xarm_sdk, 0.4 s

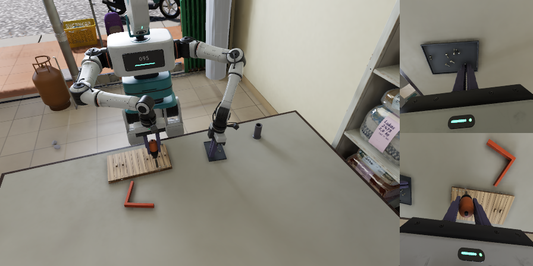R 520 -36 909, 0 0 -100, 3 -100 0, 38. L 500 254 778, 0 -20 -98, 100 0 0, 4. Base. Camera 1398 -36 1761, -73 18 -66, 26 97 -2
right.set_servo_cartesian([519.8, -36.4, 908.6, 179.9, 0.1, 2.0])
right.set_gripper_position(249)
left.set_servo_cartesian([499.9, 253.7, 777.5, 179.9, 11.7, 90.2])
left.set_gripper_position(29)
base.move(0.0, 0.0, 0.0)

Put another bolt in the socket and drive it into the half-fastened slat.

right.set_servo_cartesian([519.7, -36.6, 909.9, 179.9, 0.1, 2.0])
right.set_gripper_position(183)
left.set_servo_cartesian([500.7, 257.5, 777.0, 179.9, 4.9, 90.2])
left.set_gripper_position(48)
